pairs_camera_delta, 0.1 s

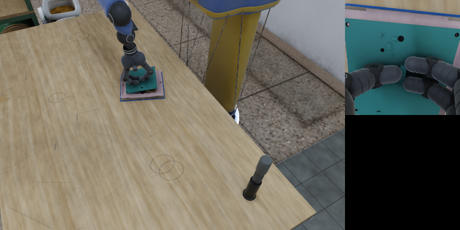R -160 -166 1330, 13 63 77, -98 20 0, 2, tips 0 -13 158, 15 12 160, -15 12 159. Base. Camera 1696, 1 -66 -75

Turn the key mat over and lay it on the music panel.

position x=-1 y=+1 z=+1 rotation rx=+0.0 ry=-0.4 rz=+0.6 grip=-2 thumb thumb_x=+0 thumb_y=+8 thumb_z=-4 index index_x=+0 index_y=-7 index_z=-4 middle middle_x=+0 middle_y=-6 middle_z=-3
